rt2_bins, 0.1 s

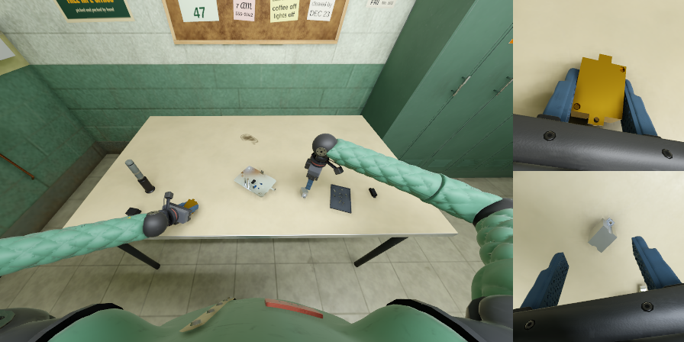R 631 -256 110, 0 1 -100, -87 49 0, 70. L 564 301 18, 73 -28 -63, -36 -93 0, 42. Base. Head -1 47. Camera 139 0 721, 67 -1 -74, -1 -100 0

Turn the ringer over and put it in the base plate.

0 128 128 128 128 128 128 92 128 128 128 128 127 128 182 128 128 128 128 128
